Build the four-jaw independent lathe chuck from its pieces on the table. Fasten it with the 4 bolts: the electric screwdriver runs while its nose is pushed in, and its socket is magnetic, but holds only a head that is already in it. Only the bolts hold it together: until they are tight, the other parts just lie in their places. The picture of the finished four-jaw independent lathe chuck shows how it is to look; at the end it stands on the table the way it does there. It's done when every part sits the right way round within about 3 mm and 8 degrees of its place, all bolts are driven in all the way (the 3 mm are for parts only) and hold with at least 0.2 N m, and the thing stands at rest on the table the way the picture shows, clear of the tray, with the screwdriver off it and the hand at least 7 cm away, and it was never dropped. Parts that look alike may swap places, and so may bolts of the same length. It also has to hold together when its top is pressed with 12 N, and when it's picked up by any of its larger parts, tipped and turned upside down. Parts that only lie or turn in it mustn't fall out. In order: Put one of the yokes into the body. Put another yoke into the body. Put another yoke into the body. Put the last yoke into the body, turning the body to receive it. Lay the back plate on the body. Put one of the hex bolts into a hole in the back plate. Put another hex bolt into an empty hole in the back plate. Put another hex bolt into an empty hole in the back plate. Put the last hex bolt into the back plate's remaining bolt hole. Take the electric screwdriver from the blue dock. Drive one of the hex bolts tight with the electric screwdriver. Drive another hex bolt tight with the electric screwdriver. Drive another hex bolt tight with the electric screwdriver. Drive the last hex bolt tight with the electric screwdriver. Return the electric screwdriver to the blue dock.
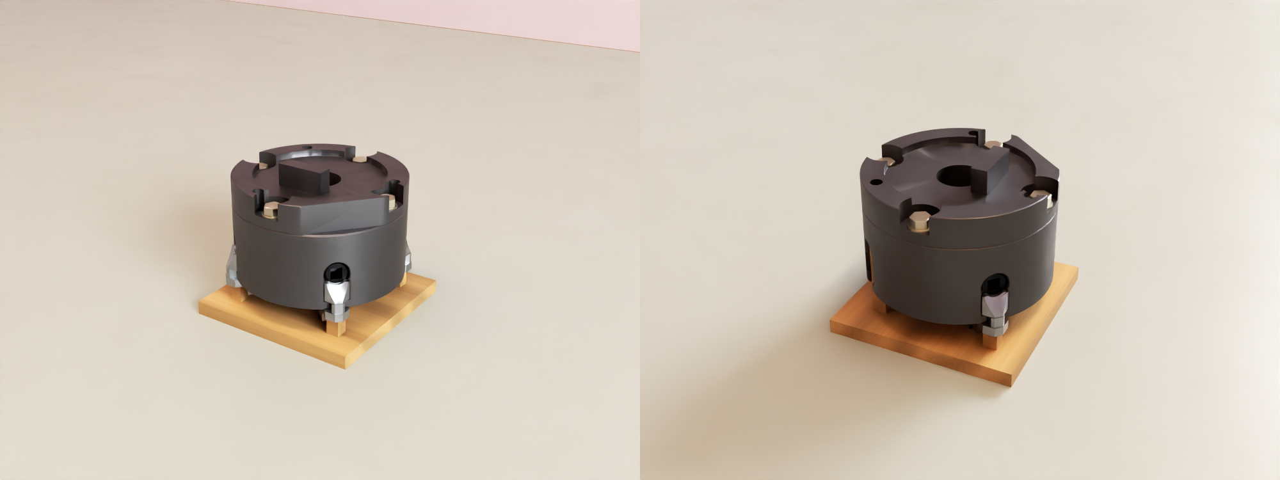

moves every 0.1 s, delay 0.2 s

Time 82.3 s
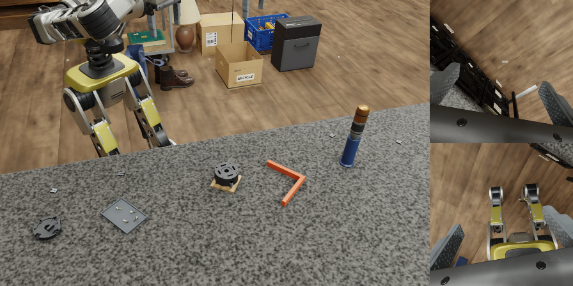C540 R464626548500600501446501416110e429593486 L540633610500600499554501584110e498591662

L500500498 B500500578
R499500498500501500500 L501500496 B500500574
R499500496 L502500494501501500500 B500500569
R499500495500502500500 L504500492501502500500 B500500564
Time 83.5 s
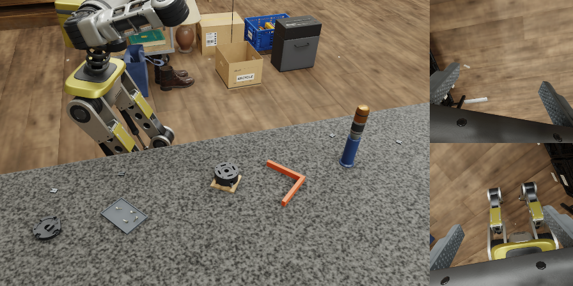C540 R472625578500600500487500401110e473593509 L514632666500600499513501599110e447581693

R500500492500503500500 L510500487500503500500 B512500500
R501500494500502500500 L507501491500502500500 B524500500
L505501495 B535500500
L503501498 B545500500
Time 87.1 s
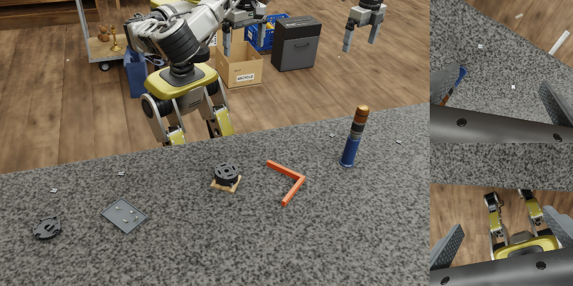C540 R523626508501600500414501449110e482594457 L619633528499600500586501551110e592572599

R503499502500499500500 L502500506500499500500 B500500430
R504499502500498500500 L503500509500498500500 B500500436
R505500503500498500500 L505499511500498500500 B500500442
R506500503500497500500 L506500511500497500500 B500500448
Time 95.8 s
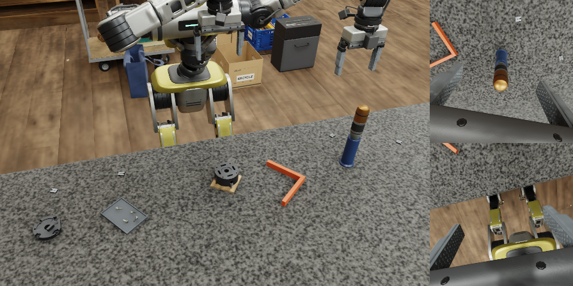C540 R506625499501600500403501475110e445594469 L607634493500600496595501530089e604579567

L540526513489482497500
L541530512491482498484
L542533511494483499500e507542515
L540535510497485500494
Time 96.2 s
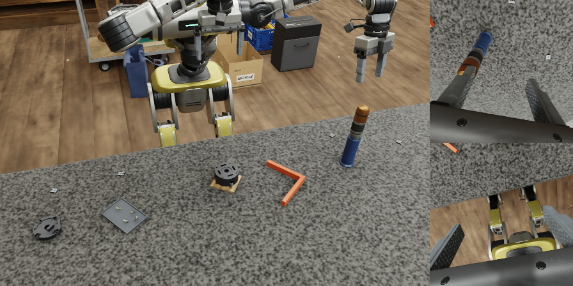C540 R506625500501600500403501475110e445594469 L623644498507598480586504551057e609595579

L537537510499486500500
L535539509500488501500
L533541507501490502500
L531543506503492502500
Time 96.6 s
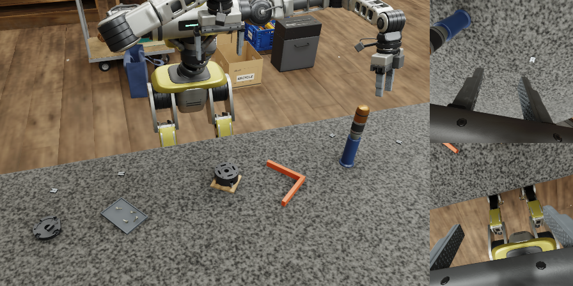C540 R506625499501600500403501475110e445594469 L639659502511597478572507569048e611607583

L530542505504495503500
L529541505505497503500
L528541503506499502500
L526541502507500501500
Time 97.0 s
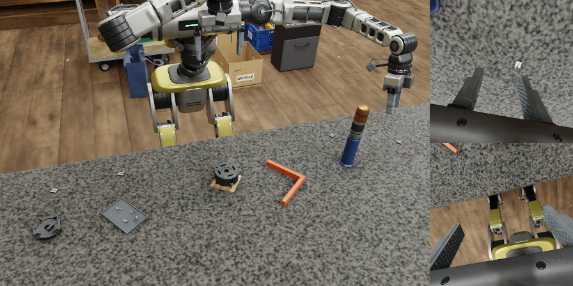C540 R506625499501600500403501475110e445594469 L652677505509598483565507576048e613622578

L522541501507502501500
L517538501505502501500
L509529500503502500500
L504519499501501499500
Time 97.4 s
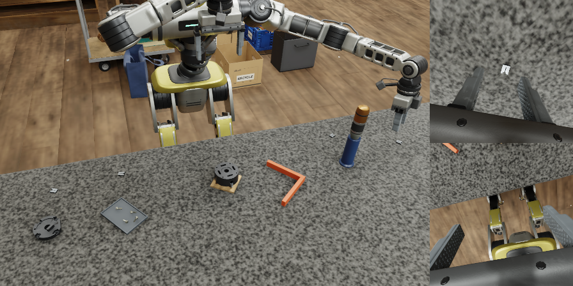C540 R506625499501600500403501475110e445594469 L663695506506600493566502576048e611638565

L501509499
hold
hold
hold
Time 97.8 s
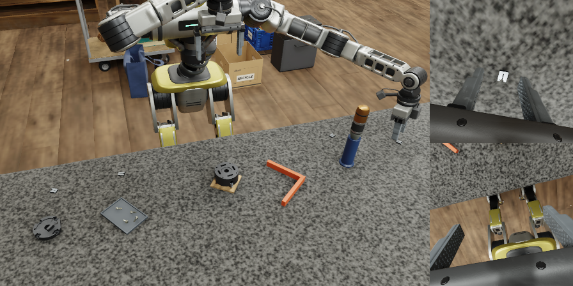C540 R506625499501600500403501475110e445594469 L664702505506600494566500575048e609642559

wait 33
L500501500500500500476
L502508501
L504517502500499500500
L503519501
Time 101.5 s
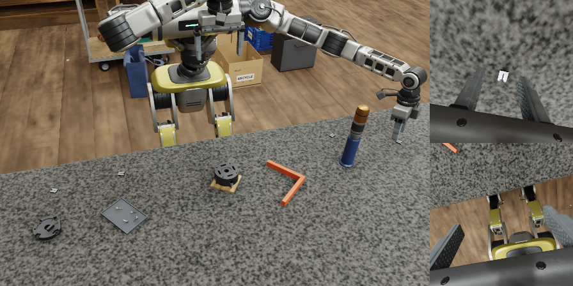C540 R506625499501600500403501475110e445594469 L664702505506600494566500575031e609642559

L502516500
L501509500
hold
hold
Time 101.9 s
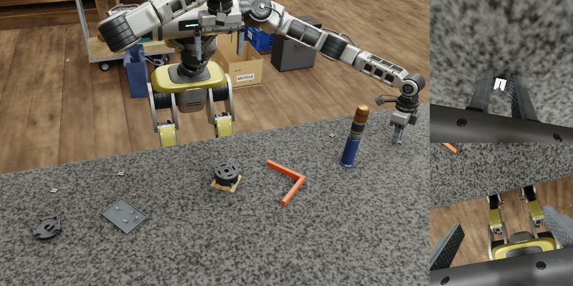C540 R506625499501600500403501475110e445594469 L665709506506600494566500575024e608644556

L501502501500500500476
hold
L500502500
hold
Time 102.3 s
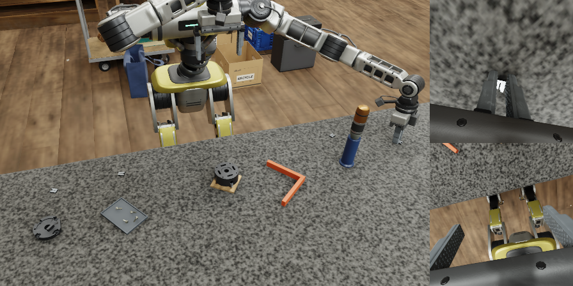C540 R506625500501600500403501475110e445594469 L666709506506600494566500575013e608644556

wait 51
L500501500
L499493500
L497484500499500501500
L484481498495501503500
L467485494491503507500
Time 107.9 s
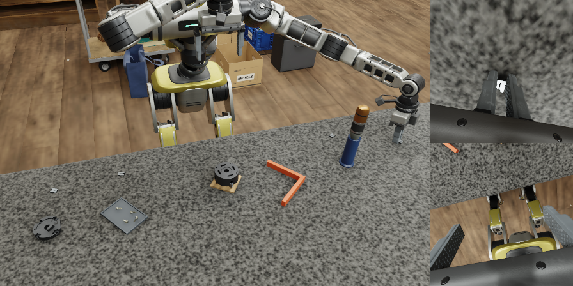C540 R506625499501600500403501475110e445594469 L665706506506600493566501575013e608643558

L454489491489504510500e504490538
L447490490488503512500
L442491490488503515500
L441491490488503517500
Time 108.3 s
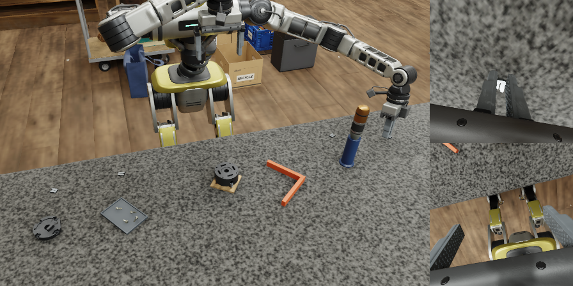C540 R506625499501600500403501475110e445594469 L648701503494598479567520571013e610639573

L441491490489502518500
L441491490491501518500
L440491492493500520500
L440490493495500521500
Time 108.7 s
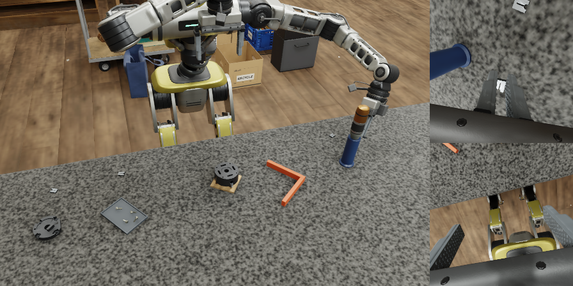C540 R506625499501600500403501475110e445594469 L626698499473590466562543565013e610636581

L441490492497499522500
L442491490499499523500
L442493489501498523500
L442493488503497523500
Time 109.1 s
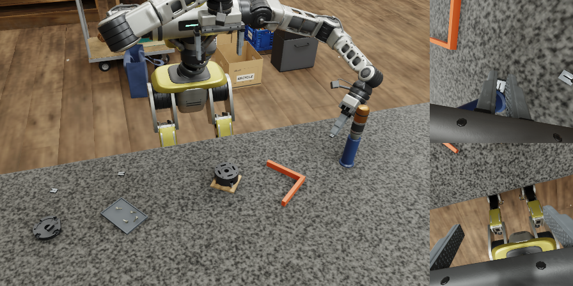C540 R506625499501600500403501475110e445594469 L600694496448576461545564562013e608640585

L444493486506496524500
L446493484508495524500
L448494483510495523500
L449495483512494522500
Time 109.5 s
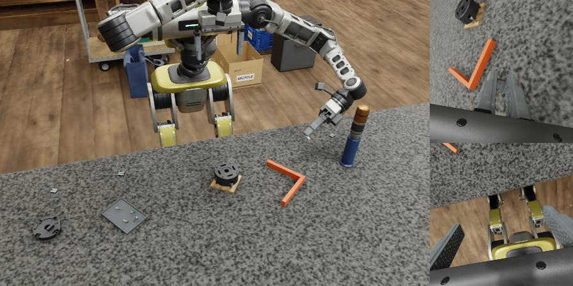C540 R506625500501600500403501475110e445594469 L576691490426556462518570569013e604650582

L451495481515493521500
L452494478517493521500
L454493475518492520500
L455494472519492518500
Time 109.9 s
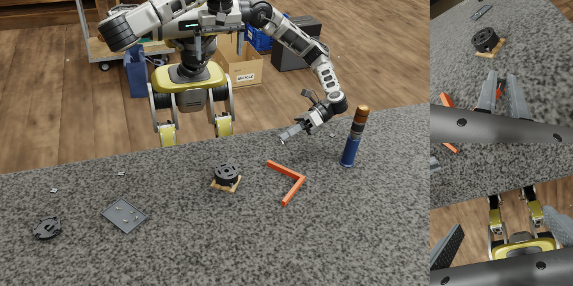C540 R506625499501600500403501475110e445594470 L551688481413535464487553584013e597663572

L456496470521492516500
L457498469522491515500
L460498471522491514500
L465498475521492512500
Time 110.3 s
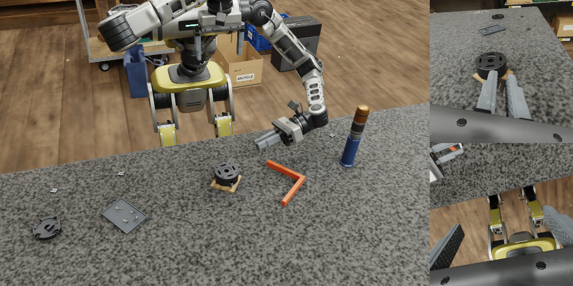C540 R506625499501600500403501475110e445594470 L534686470410525463469525592013e592669563

L477504482514494508500
L490512490506497504500
L498511496502499501500
hold
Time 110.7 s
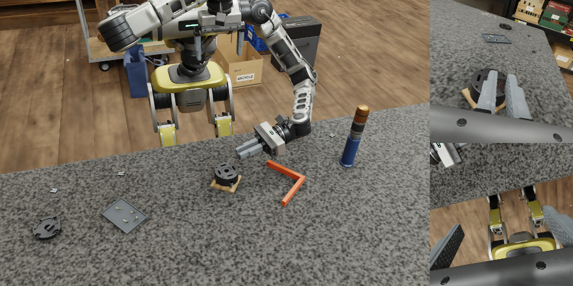C540 R506625499501600500403501475110e445594469 L521688461411520460458495591013e585674553

L501501500
hold
hold
hold
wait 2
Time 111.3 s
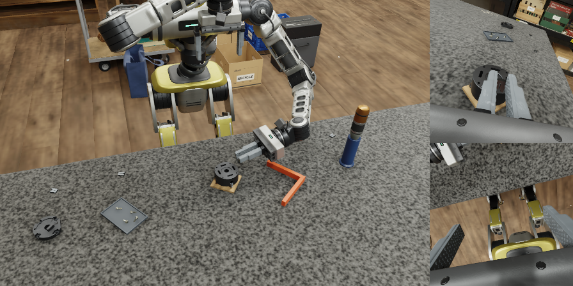C540 R506625499501600500403501475110e445594469 L521689461411521460458495591013e584675553

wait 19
L499500499
L496502496502499499500
L494504492504499497500
L493506492504499496500e502495489
L493507493503499497500
L496507496502500498500
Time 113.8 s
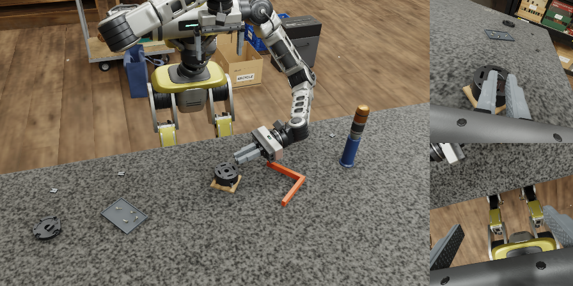C540 R506625499501600500403501475110e445594469 L519690459411523460457493590013e584674551

L498505498
L500504499
hold
L501502498
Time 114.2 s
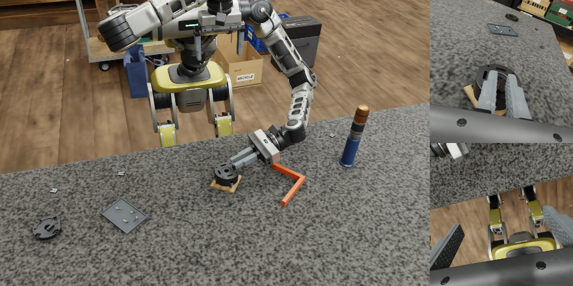C540 R506625499501600500403501475110e445594469 L517692457412527461457492590013e584673548

L502502497
L501501497499499501500
L500501497498499501500
L500501497494499504500
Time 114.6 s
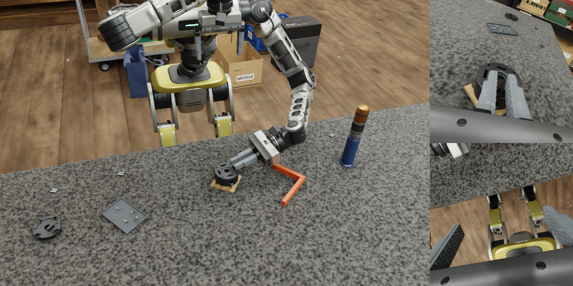C540 R506625500501600500403501475110e445594469 L517693457412527461458492590013e583674547

L501501499491499506500
L501501501491499507500
L501501502492500507500
L502502502495502505500
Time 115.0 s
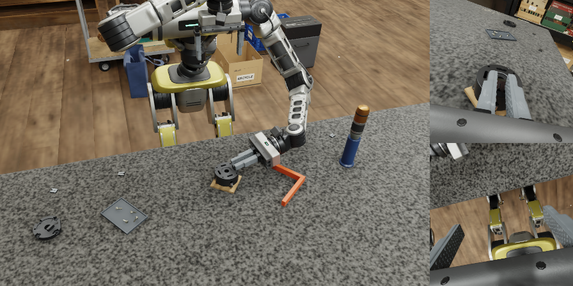C540 R506625500501600500403501475110e445594469 L518693457410517459458497591013e579677550

L501501501497503503500
L501501499499504501500
hold
L500500499500500501500
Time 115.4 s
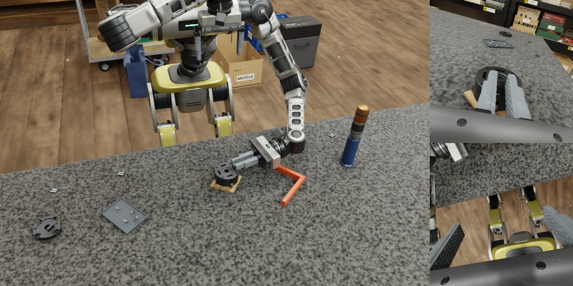C540 R506625499501600500403501475110e445594469 L518693457409509460460500592013e577679550

L500501499499497501500
L500501500500497500500
L500501500501498499500
hold
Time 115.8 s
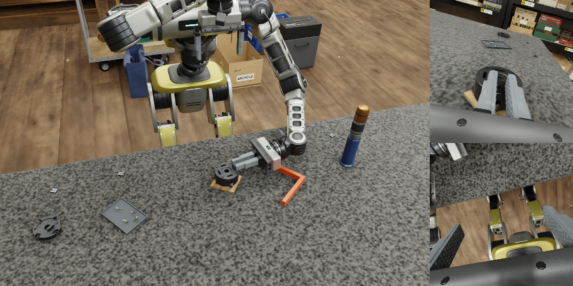C540 R506625500501600500403501475110e445594469 L518694457409507460460500592013e576679550

L500501500500499500500
hold
hold
hold
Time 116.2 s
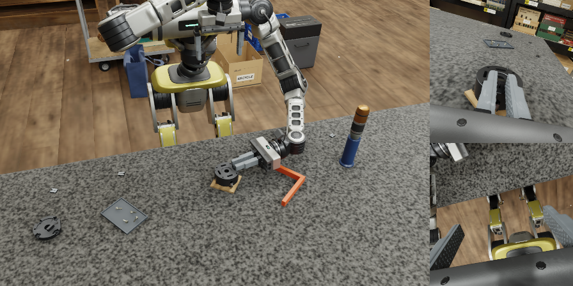C540 R506625499501600500403501475110e445594469 L518694457409508459459500591013e576679550

L500500500500500500514
L500500500500500500511
hold
hold
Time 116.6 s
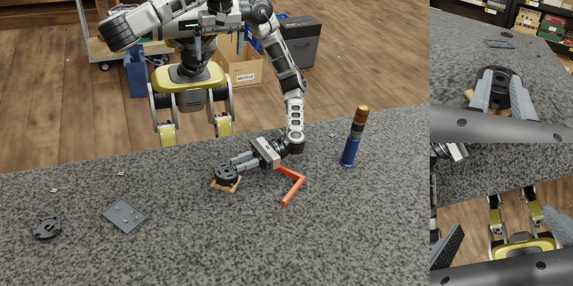C540 R506625499501600500403501475110e445594469 L518694457409508459458500591024e576679550

L500498501500500500507
L501493501
L502489501
L503489501
L504491501
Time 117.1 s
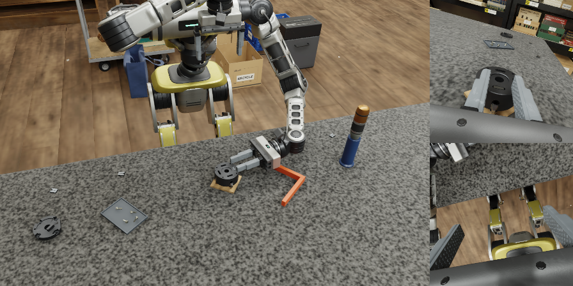C540 R506625499501600500403501475110e445594469 L518692457409508459458500591031e577679551

hold
L501498500500500500504
hold
L500500500500500500497
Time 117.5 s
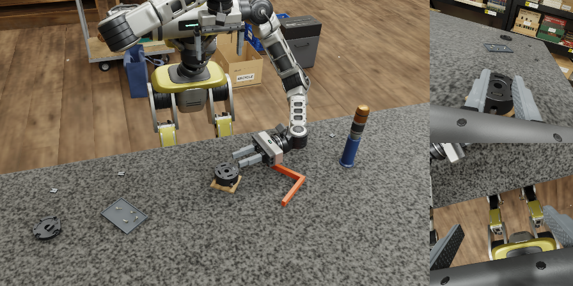C540 R506625499501600500403501475110e445594469 L519689458409508459458500591033e579678551

hold
hold
hold
hold
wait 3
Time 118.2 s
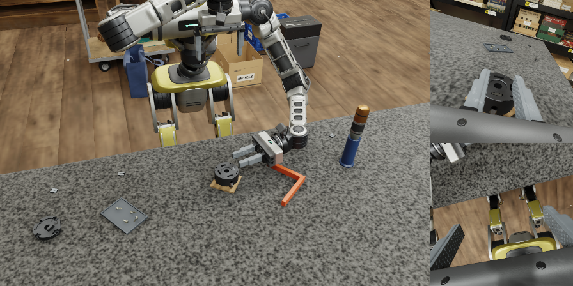C540 R506625499501600500403501475110e445594469 L519689458409509459458500591032e579678551

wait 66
L501497501500500499500
L503490502501500498500
L511487506503499494504
L525491514507498488500
L536495522511498484503
